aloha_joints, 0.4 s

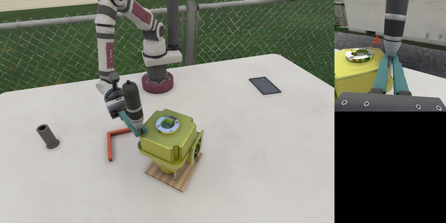R joints 37 47 114 93 93 -11, 515 -133 204, 94 35 -4, 35 -94 -1, 10. Camera 866 -125 561, -74 15 -65, 22 97 -4
[0.644, 0.829, 1.991, 1.615, 1.617, -0.195, 0.12]

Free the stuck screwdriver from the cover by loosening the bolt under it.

[0.705, 0.912, 1.751, 1.282, 1.681, -0.039, 0.01]
